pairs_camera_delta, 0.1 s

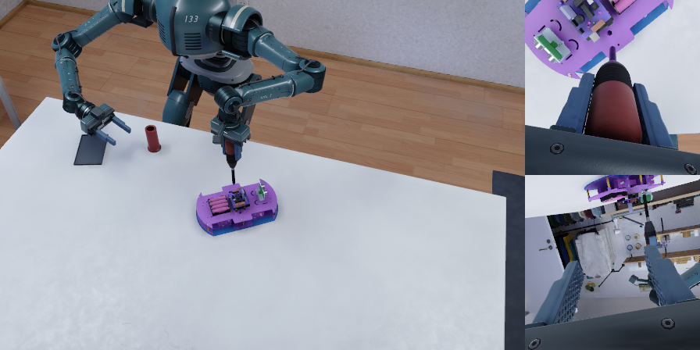R -466 -130 1787, 81 55 -20, 56 -62 56, 60. L -92 -66 1656, 1 67 74, -83 -41 38, 35. Base. Camera 1378, 0 -67 -74

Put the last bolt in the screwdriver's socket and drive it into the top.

R: position x=+0 y=+0 z=+0 | L: position x=-6 y=+0 z=+2 grip=-35 | base forward=+0 left=+0 turn_left=+0.0
